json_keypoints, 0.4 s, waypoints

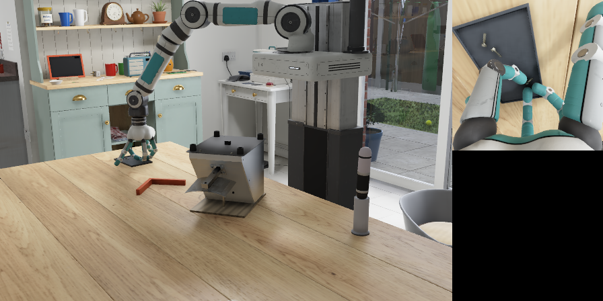R 462 -462 6, 0 0 -100, -46 89 0, 16, tips 0 -16 133, 112 -36 130, 9 13 132, -9 13 133, -110 -35 132. Base. Camera 1339 1481 571, -54 -81 -24, -83 56 -2
{"arm": {"points": [462.1, -461.2, 126.4, 470.0, -477.6, 6.4, 453.4, -445.6, 6.3], "thumb": [0.0, -16.3, 132.6], "index": [111.8, -36.2, 130.2], "middle": [8.9, 13.3, 132.3], "ring": [-9.4, 12.6, 132.5], "little": [-109.7, -35.4, 132.1]}, "base": [0.0, 0.0, 0.000]}

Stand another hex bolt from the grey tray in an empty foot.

{"arm": {"points": [462.8, -461.8, 121.2, 471.0, -478.9, 1.2, 453.9, -446.0, 1.1], "thumb": [0.0, -17.1, 133.0], "index": [113.7, -36.7, 129.1], "middle": [11.6, 13.5, 133.8], "ring": [-9.3, 13.5, 132.5], "little": [-113.4, -36.6, 128.5]}, "base": [-0.2, 0.0, 0.000]}
